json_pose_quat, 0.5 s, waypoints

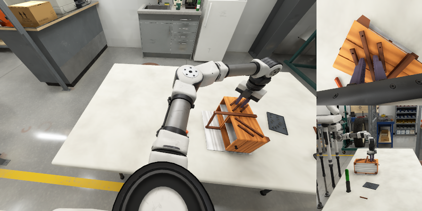R 725 -398 164, 0 0 -100, -72 -69 0, 19. Base. Head 5 49. Camera 247 7 655, 65 6 -76, 9 -100 0
{"arm": {"position": [0.725, -0.398, 0.164], "rotation": [0.001, 0.919, -0.394, 0.000], "gripper": 0.019}, "base": [0.000, 0.000, 0.000], "head": [0.094, 0.857]}

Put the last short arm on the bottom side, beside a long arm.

{"arm": {"position": [0.725, -0.398, 0.181], "rotation": [0.002, 0.919, -0.394, -0.001]}}
